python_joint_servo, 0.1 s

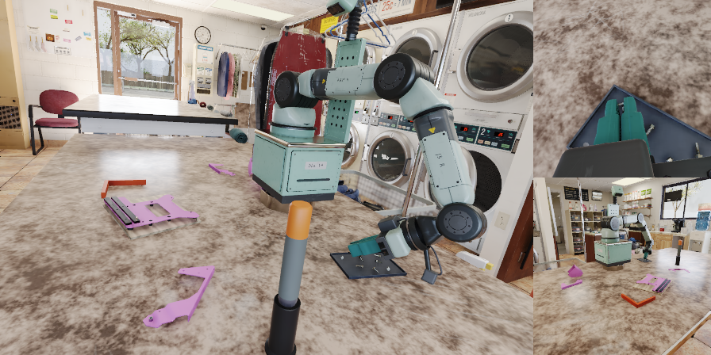R joints -100 77 -8 70 -11 83 161, 26 382 40, 39 -70 -60, -87 -50 3, 6. Camera 500 835 371, -42 -86 -28, -91 41 10
arm.servo_j([-1.754, 1.351, -0.133, 1.223, -0.199, 1.447, 2.813])
arm.gripper.move(0.006)

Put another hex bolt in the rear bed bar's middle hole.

arm.servo_j([-1.640, 1.276, -0.098, 1.317, -0.221, 1.397, 2.621])
arm.gripper.move(0.000)
